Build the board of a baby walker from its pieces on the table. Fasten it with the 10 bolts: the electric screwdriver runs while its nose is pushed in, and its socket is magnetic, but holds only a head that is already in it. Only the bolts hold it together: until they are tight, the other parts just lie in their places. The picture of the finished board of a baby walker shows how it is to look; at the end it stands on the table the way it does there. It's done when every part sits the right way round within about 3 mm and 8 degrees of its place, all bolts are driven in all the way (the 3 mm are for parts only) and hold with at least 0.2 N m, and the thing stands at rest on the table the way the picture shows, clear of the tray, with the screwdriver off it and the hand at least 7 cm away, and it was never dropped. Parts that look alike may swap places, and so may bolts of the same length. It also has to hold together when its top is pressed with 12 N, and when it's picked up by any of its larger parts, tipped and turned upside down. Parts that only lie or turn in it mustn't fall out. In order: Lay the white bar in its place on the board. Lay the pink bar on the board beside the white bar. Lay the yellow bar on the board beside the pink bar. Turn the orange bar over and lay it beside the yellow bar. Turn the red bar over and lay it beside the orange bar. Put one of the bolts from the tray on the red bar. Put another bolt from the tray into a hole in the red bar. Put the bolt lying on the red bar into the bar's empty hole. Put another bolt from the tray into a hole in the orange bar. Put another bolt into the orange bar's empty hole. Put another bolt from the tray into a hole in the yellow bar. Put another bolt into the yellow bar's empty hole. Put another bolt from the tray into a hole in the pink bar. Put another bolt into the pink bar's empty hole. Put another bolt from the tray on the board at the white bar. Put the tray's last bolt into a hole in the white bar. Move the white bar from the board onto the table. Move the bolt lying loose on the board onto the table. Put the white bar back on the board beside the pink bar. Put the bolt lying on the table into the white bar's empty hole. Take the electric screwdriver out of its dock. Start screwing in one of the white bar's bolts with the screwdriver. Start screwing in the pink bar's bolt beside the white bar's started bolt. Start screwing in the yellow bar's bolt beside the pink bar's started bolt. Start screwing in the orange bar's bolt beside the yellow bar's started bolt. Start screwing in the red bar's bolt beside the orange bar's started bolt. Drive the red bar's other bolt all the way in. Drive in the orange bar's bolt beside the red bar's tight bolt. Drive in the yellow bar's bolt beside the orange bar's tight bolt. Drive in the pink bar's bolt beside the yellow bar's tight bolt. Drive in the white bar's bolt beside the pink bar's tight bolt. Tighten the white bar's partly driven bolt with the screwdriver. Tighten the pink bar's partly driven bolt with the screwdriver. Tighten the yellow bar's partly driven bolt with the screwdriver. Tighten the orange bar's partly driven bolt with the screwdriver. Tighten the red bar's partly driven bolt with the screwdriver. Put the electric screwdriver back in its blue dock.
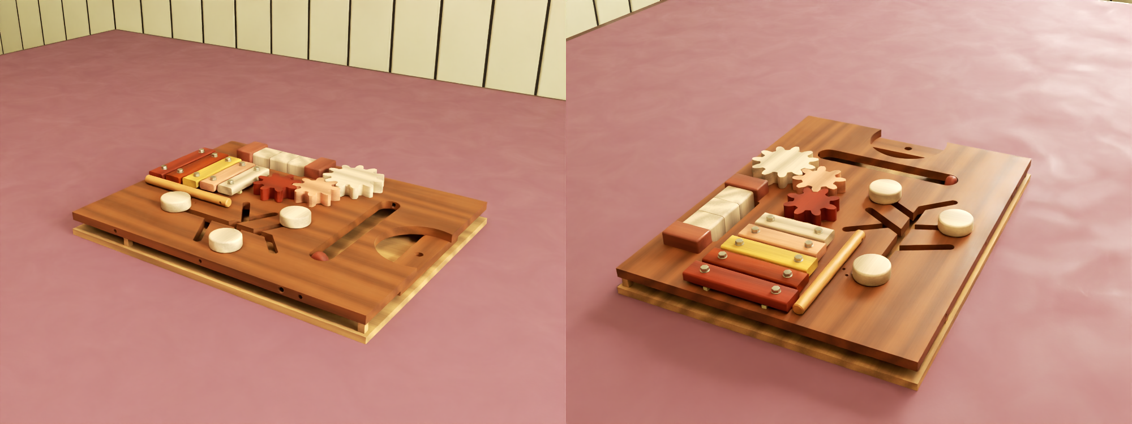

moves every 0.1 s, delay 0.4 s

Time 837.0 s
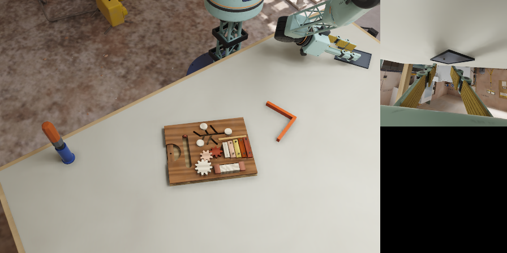C556 R673764528593537502498500600050e627637462

hold
hold
hold
hold
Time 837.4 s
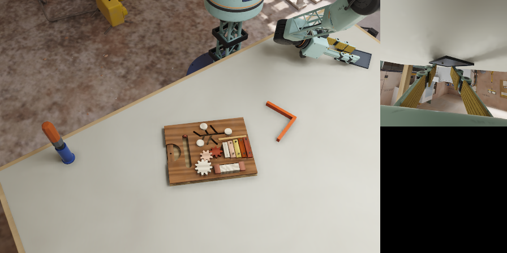C556 R673767529593536502498500600050e628641463

hold
hold
hold
hold
R500500500500500500463
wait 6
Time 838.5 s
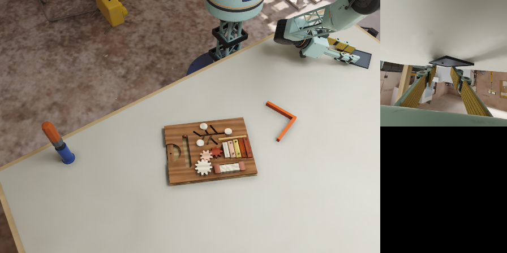C556 R673767529593537502498500600050e628641463

R500501499
R501502498
R501503498
R501504498
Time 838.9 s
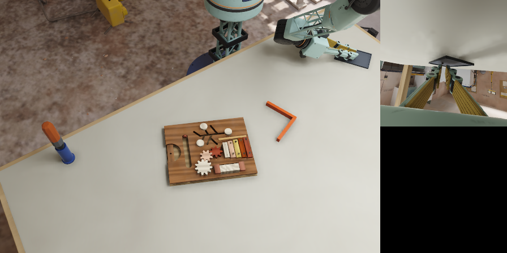C556 R673767529593537502498500600013e628641463

R500504499
R500503499
R500502500
R500502499500500500487
